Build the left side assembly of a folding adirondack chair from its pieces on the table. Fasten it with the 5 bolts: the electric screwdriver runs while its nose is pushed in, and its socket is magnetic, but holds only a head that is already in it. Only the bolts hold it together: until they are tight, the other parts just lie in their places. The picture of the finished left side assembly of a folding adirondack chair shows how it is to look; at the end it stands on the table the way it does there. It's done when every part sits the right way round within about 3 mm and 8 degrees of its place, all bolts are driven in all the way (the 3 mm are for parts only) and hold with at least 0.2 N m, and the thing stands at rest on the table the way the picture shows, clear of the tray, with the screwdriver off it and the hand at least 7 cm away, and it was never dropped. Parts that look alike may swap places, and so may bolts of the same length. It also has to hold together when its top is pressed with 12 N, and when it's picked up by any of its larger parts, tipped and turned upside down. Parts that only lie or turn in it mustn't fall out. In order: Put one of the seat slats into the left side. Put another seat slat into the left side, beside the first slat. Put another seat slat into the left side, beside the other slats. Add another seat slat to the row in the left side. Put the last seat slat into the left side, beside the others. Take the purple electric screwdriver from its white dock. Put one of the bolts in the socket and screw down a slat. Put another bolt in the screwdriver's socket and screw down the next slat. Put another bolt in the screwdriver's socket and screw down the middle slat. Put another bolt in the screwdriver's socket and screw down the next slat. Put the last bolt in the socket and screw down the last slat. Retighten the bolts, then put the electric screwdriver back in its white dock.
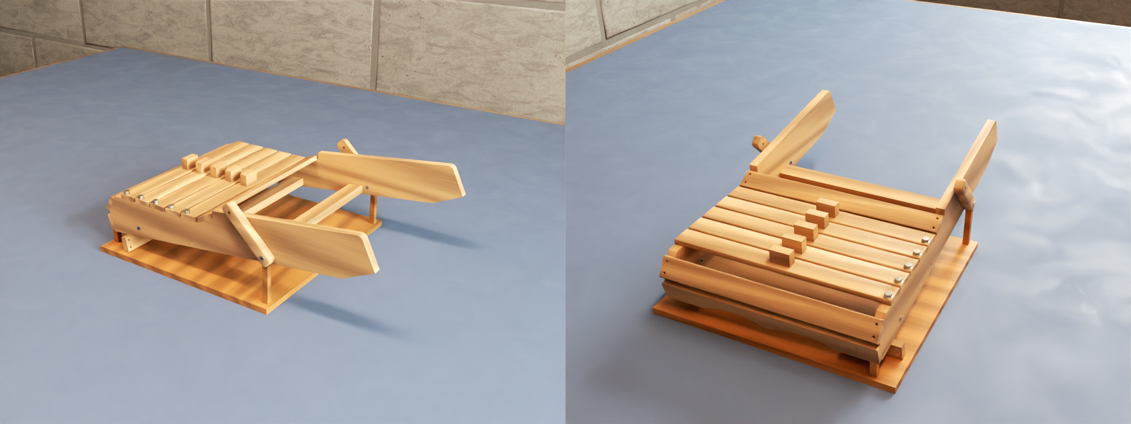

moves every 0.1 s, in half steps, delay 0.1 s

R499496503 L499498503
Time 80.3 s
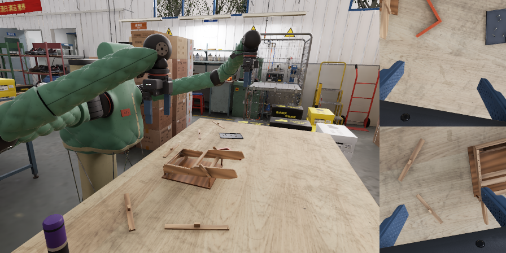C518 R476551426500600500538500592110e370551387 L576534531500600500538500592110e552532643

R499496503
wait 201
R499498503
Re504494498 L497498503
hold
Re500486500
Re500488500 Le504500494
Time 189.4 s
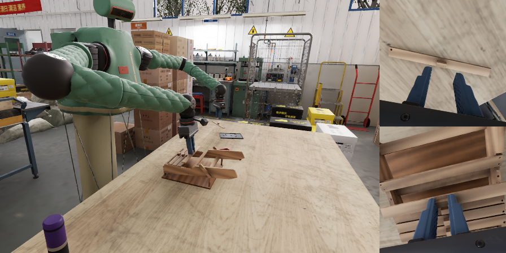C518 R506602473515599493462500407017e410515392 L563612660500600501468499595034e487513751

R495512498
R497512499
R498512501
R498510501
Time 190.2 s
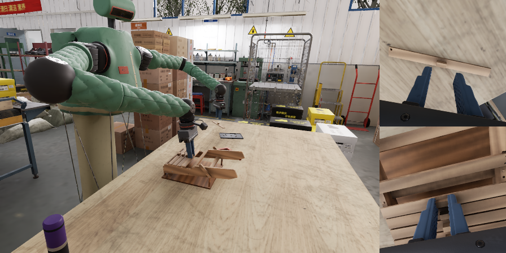C518 R506607473515599493462500407017e410517392 L563612660500600501468499595034e487513751

R497504499
R497504499
hold
R498498501500500500515
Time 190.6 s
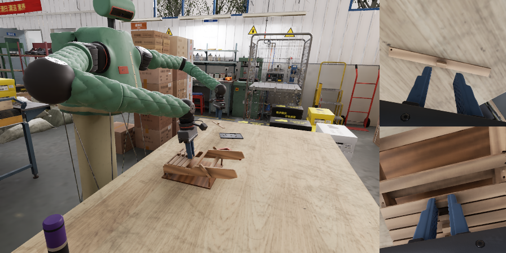C518 R506607473515599493462500407017e410518392 L563612660500600501468499595034e487513751

hold
hold
hold
hold
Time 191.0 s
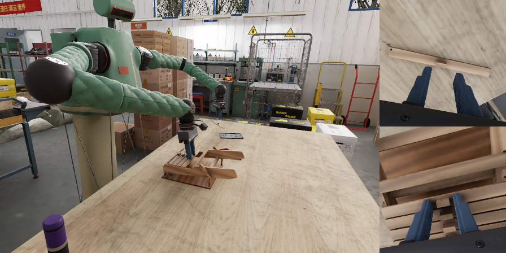C518 R506607473515599493462500407032e410518392 L563612660500600501468499595034e487513751

R497488499
R497474499
R497462499
R497456499e502480499
R497466499 Le508506494
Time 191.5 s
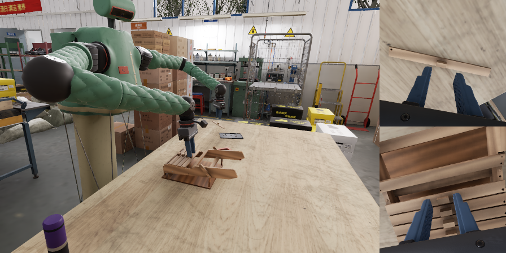C518 R506602473515599493462500407032e409515392 L563612660500600501468499595034e487512751

hold
R497498499
hold
hold
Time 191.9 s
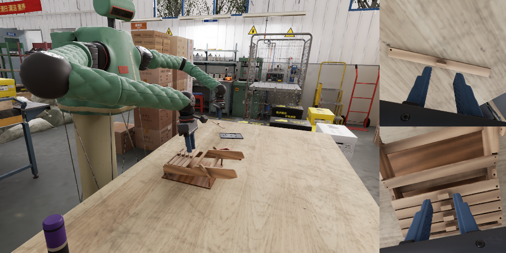C518 R506599473515599493462500407032e409514391 L563612660500600500468499595034e487513751

hold
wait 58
L497502499
L499516498
L498532496
